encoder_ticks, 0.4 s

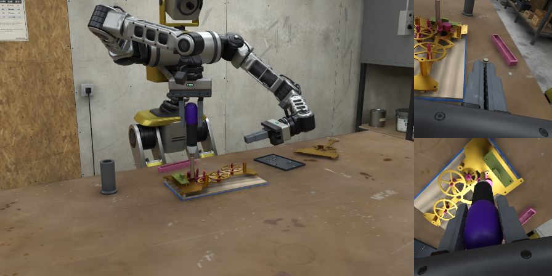R joints 113 29 -123 74 -64 77 66, 538 -199 194, -1 1 -100, -50 -86 0, 35. L joints 44 34 -56 72 -46 69 -93, 456 45 96, -17 -96 -21, -99 17 0, 2. Torso joints 372. Base. Camera 1568 -702 450, -85 46 -25, 47 88 -1
3332,2383,654,2894,1320,2921,2800,35,2549,2431,1409,2873,1520,2834,985,2,372,0,0,2048

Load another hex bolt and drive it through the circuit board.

3335,2388,653,2899,1319,2923,2799,25,2548,2431,1409,2873,1520,2834,984,3,372,0,0,2048
